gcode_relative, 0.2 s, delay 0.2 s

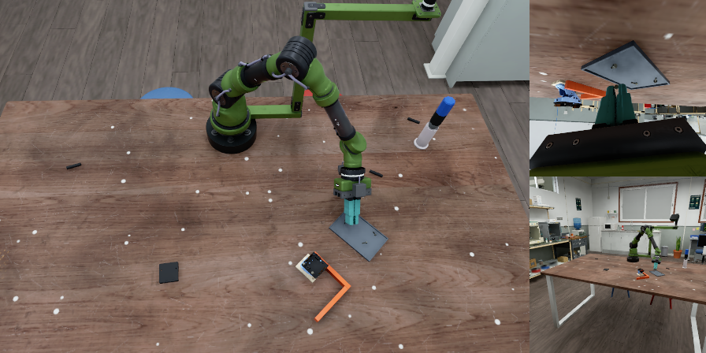R 354 349 47, 74 2 -68, -19 96 -18, 6. Camera 773 56 1013, -51 4 -86, 4 100 2

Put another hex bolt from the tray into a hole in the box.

G91 G1 X9.1 Y-11.4 Z4.1 A-11.1 B3.6 C9.4 S3.5
